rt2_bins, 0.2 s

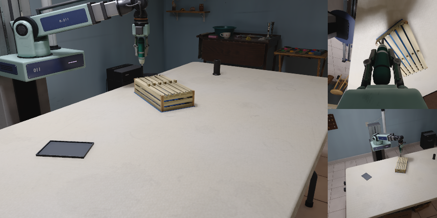R 486 275 192, -2 1 -100, 90 43 -2, 30. Base. Camera 1405 -873 449, -53 77 -35, 82 57 -1

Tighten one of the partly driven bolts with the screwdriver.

0 128 128 128 128 128 128 254 128 128 128
